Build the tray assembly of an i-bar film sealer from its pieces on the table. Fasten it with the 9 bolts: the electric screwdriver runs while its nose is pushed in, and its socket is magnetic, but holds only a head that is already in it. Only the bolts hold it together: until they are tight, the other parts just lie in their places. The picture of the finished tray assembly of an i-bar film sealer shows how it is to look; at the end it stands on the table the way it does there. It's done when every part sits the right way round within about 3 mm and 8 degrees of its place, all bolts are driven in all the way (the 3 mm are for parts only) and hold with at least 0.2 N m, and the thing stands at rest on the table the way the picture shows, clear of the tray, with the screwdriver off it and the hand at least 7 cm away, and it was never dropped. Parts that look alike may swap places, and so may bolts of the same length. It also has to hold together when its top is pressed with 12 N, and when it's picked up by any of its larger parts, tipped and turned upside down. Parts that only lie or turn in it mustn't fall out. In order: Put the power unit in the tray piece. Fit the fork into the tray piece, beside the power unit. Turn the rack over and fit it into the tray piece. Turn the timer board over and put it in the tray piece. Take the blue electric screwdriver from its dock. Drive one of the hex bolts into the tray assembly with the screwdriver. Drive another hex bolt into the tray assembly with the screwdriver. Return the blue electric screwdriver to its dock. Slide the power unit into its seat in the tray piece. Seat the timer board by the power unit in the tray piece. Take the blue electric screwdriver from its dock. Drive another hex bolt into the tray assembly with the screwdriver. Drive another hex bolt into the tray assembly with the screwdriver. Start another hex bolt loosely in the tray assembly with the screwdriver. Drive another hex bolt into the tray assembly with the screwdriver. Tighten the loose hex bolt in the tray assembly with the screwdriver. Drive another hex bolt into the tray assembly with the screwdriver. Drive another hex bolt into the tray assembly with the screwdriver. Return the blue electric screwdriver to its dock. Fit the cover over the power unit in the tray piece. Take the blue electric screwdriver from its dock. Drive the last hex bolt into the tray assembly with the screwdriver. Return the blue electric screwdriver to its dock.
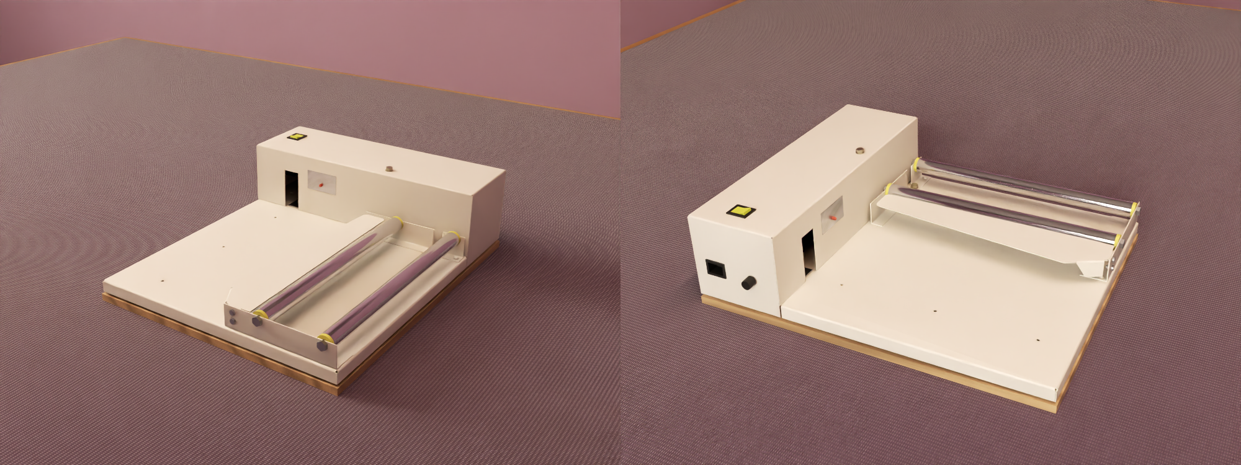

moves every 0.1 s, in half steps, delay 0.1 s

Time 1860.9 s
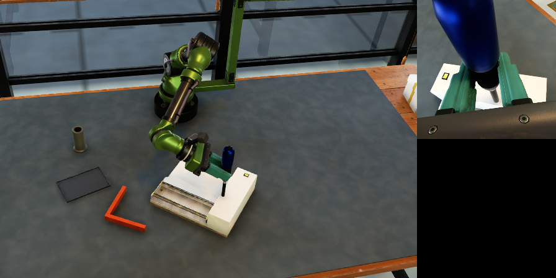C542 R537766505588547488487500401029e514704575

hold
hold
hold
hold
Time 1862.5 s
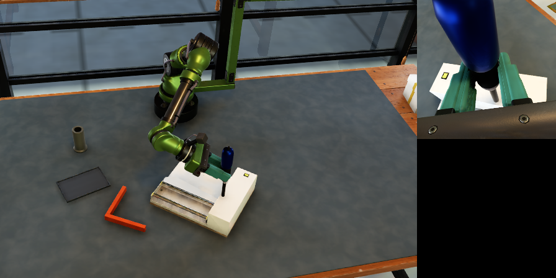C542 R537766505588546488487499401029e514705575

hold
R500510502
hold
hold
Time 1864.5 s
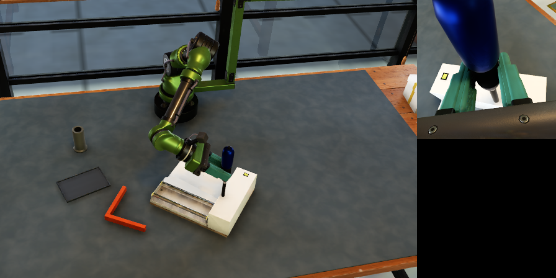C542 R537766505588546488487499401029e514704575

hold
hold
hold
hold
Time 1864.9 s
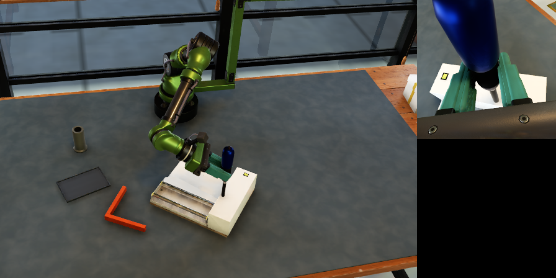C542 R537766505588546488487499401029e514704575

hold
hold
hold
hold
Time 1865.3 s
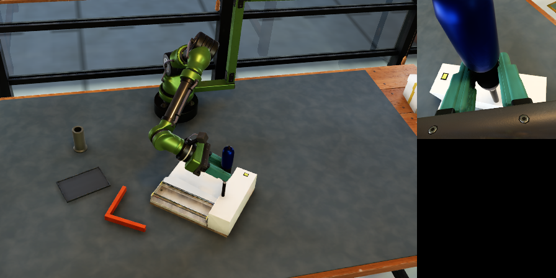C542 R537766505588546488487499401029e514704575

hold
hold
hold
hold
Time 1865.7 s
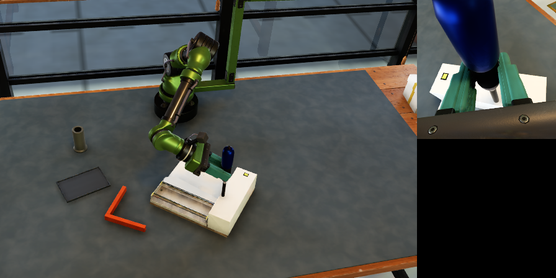C542 R537766505588546488487499401029e514704575

hold
hold
hold
hold
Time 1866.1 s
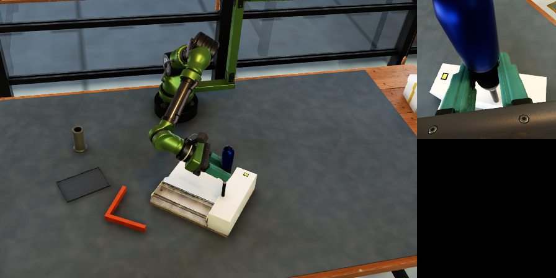C542 R537766505588546488487499401029e514704575

hold
hold
hold
hold
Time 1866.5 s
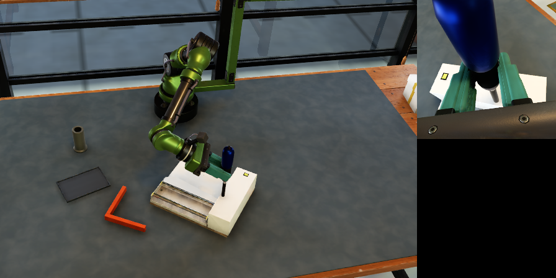C542 R537766505588546488487499401029e514704575

hold
hold
hold
hold
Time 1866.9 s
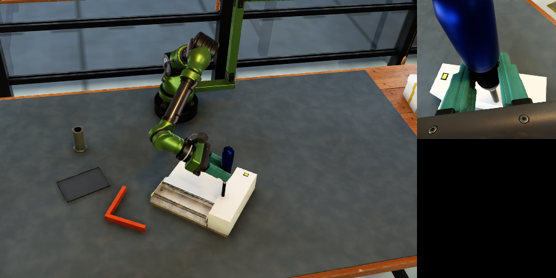C542 R537766505588546488487499401029e514704575

hold
hold
hold
hold
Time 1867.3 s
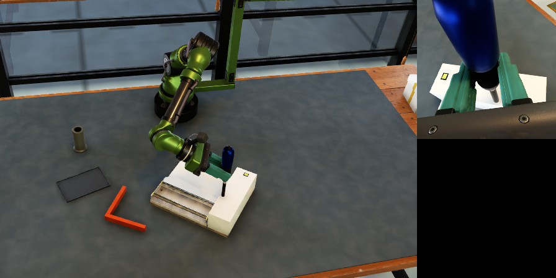C542 R537766505588546488487499401029e514704575

hold
hold
hold
hold
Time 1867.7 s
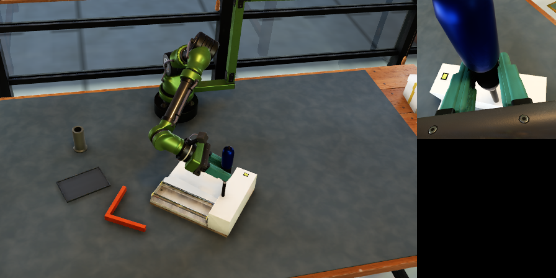C542 R537766505588546488487499401029e514704575

hold
hold
hold
hold
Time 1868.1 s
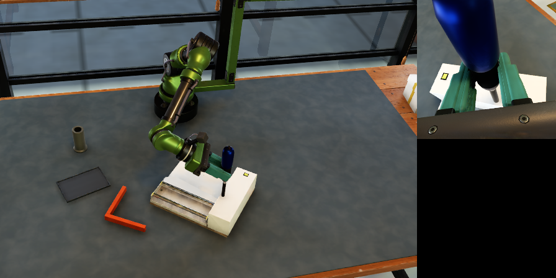C542 R537766505588546488487499401029e514704575

hold
hold
hold
hold
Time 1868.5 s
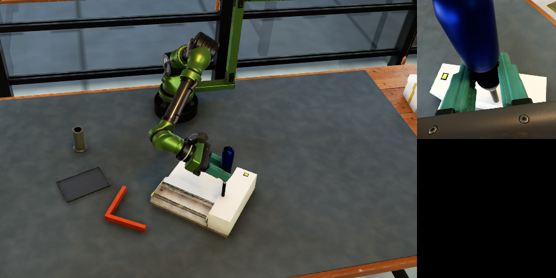C542 R537766505588546488487499401029e514704575

hold
hold
hold
hold
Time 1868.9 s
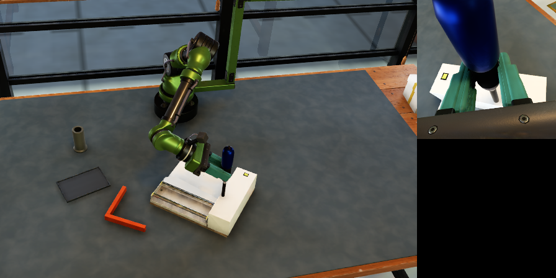C542 R537766505588546488487499401029e514704575

hold
hold
hold
hold
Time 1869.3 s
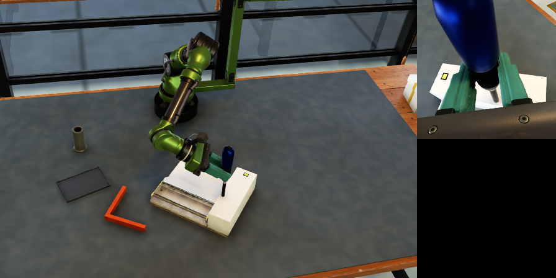C542 R537766505588546488487499401029e514704575

hold
hold
hold
hold
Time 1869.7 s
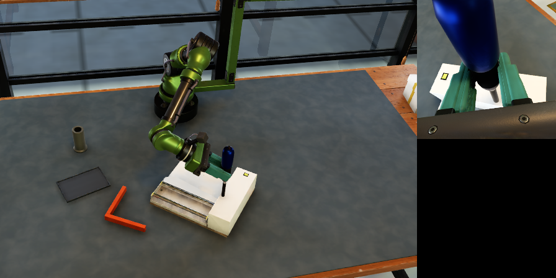C542 R537766505588546488487499401029e514704575

hold
hold
hold
hold
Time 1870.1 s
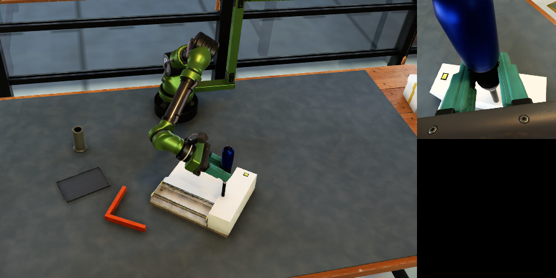C542 R537766505588546488487499401029e514704575

hold
hold
hold
hold
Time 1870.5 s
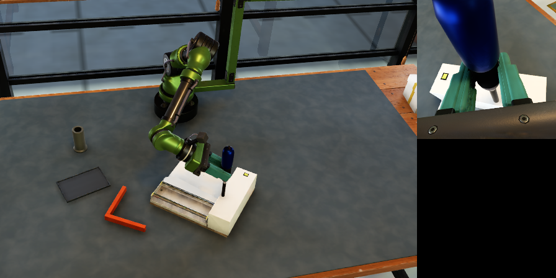C542 R537766505588546488487499401029e514704575

hold
hold
hold
hold
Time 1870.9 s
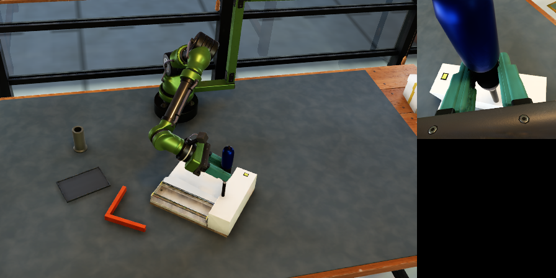C542 R537766505588546488487499401029e514704575

hold
hold
hold
hold
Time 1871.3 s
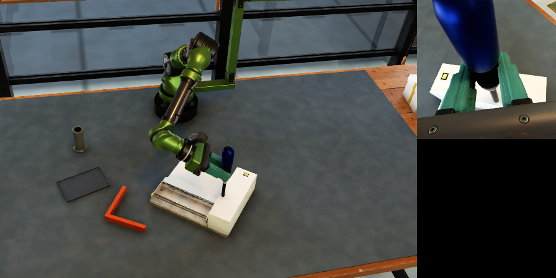C542 R537766505588546488487499401029e514704575

hold
hold
hold
hold
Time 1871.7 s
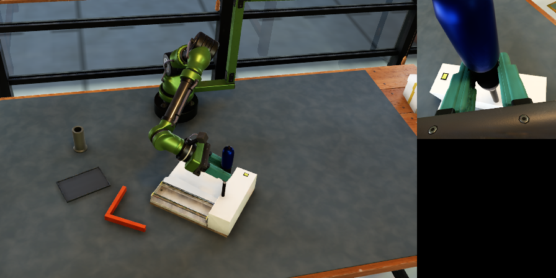C542 R537766505588546488487499401029e514704575

hold
hold
hold
hold
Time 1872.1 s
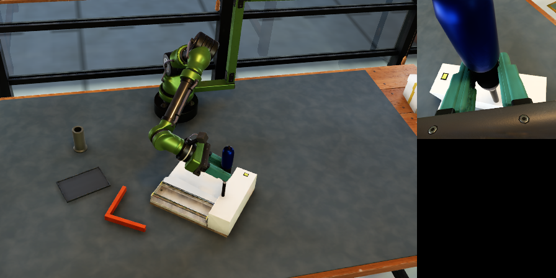C542 R537766505588546488487499401029e514704575

hold
hold
hold
hold
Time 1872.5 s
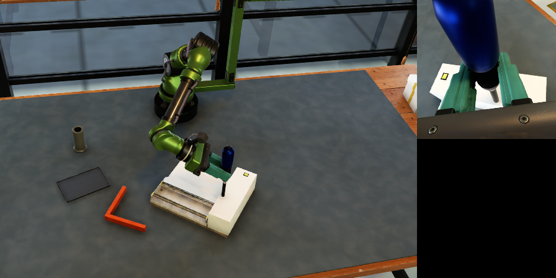C542 R537766505588546488487499401029e514704575

hold
hold
hold
hold
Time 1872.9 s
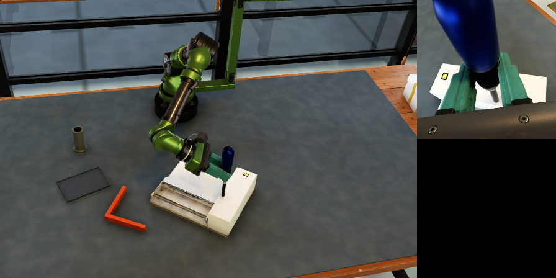C542 R537766505588546488487499401029e514704575

hold
hold
hold
hold
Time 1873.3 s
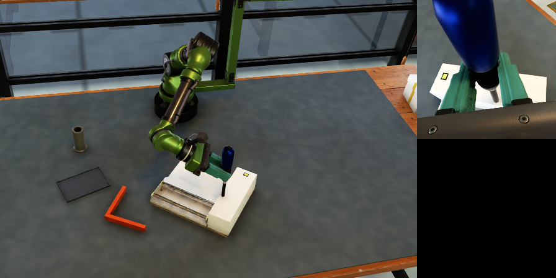C542 R537766505588546488487499401029e514704575

hold
hold
hold
hold
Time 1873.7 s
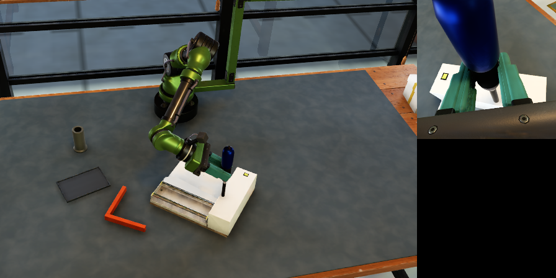C542 R537766505588546488487499401029e514704575

hold
hold
hold
hold
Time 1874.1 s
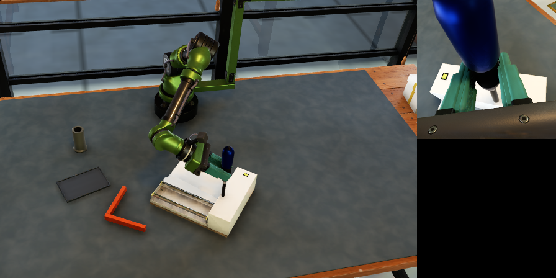C542 R537766505588546488487499401029e514704575

hold
hold
R500500500
R500498500
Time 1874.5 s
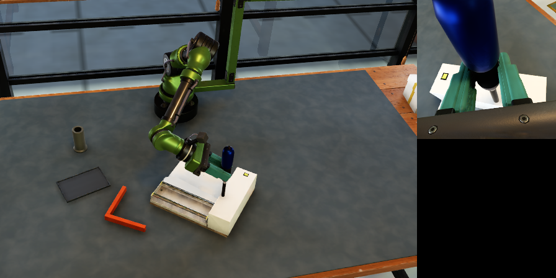C542 R537766505588546488487499401029e514704575

R500494500
R500492500
R500488500
R498484500
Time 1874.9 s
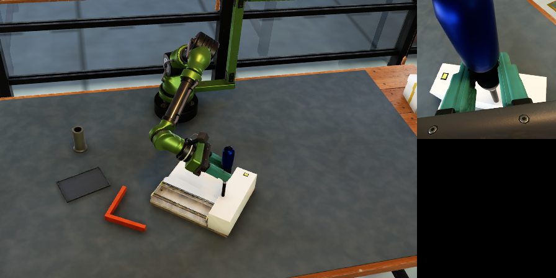C542 R537766505587547488487499401029e514704575

R498482500
R500488500
hold
hold
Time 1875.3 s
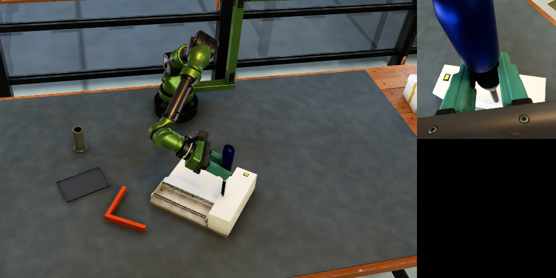C542 R537763505587547489487500401029e514703576

hold
hold
hold
hold
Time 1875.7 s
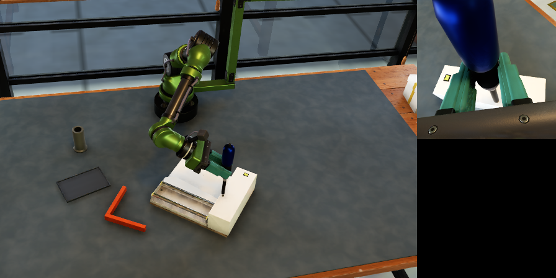C542 R537763505587547489487500401029e514703576

hold
hold
hold
hold
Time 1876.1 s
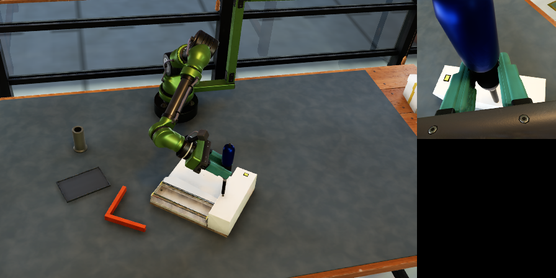C542 R537763505587547489487500401029e514703576

hold
hold
hold
hold
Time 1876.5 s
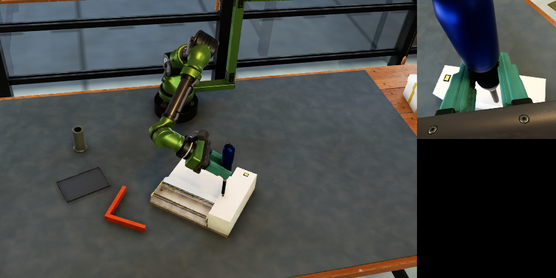C542 R537763505587547489487500401029e514703576

hold
hold
hold
hold
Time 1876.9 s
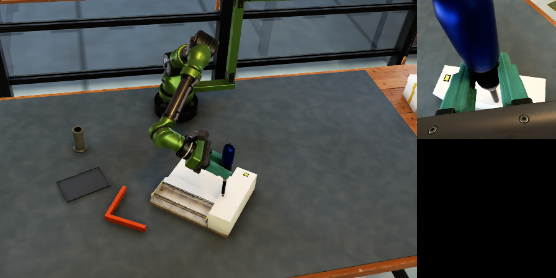C542 R537763505587547489487500401029e514703576

hold
hold
hold
hold
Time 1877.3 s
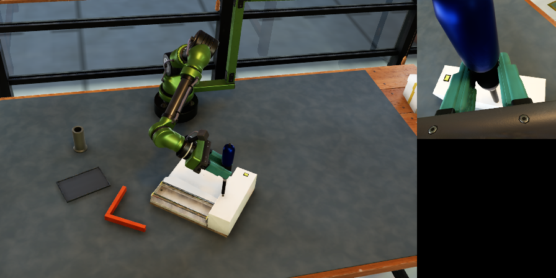C542 R537763505587547489487500401029e514703576

hold
hold
hold
hold
